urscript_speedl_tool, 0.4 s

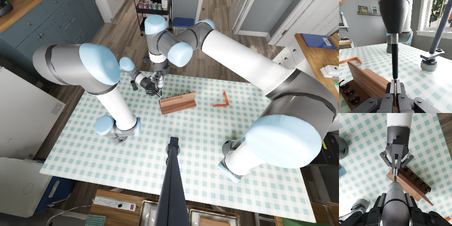R -54 507 448, -2 100 2, 56 0 83, 35. L -76 677 464, 76 25 -60, -62 1 -78, 2. Camera 842, 0 91 42, 100 0 0

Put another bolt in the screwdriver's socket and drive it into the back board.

speedl(in_tool([-0.001, 0.000, 0.003, 0.01, 0.02, -0.59]), a=5) # right
rq_move(176) # right
speedl(in_tool([0.000, 0.000, 0.000, 0.00, 0.00, 0.00]), a=5) # left
rq_move(254) # left
